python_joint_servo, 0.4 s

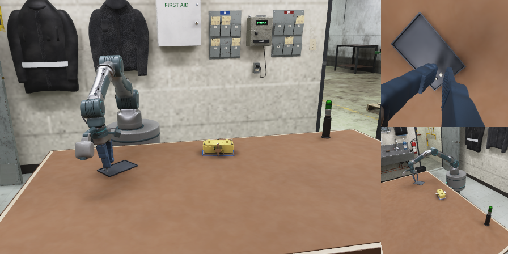R joints -21 50 66 7 69 98, 644 270 41, -13 7 -99, 98 19 -11, 15. Torso joints 17. Base. Camera 1638 1038 550, -89 -35 -28, -36 93 -2
arm.servo_j([-0.374, 0.866, 1.154, 0.115, 1.211, 1.715])
arm.gripper.move(0.015)
torso.move(0.017)
base.move(0.000, 0.000, 0.000)

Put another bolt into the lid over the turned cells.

arm.servo_j([-0.168, 0.930, 1.202, 0.772, 1.330, 1.263])
arm.gripper.move(0.016)
